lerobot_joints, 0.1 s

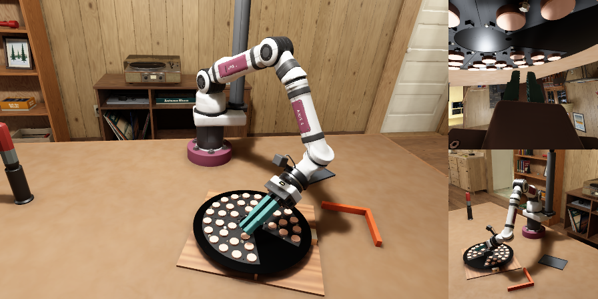R joints -29 59 89 -87 77 -47, 471 33 68, 33 -76 -55, 94 29 16, 10. Camera 951 -117 520, -88 16 -46, 16 99 4
{"j1.pos": -29.1, "j2.pos": 58.5, "j3.pos": 88.5, "j4.pos": -87.3, "j5.pos": 77.2, "j6.pos": -47.5, "grip.pos": 13}

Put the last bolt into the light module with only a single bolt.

{"j1.pos": -31.7, "j2.pos": 54.1, "j3.pos": 92.3, "j4.pos": -81.7, "j5.pos": 75.0, "j6.pos": -37.5, "grip.pos": 13}
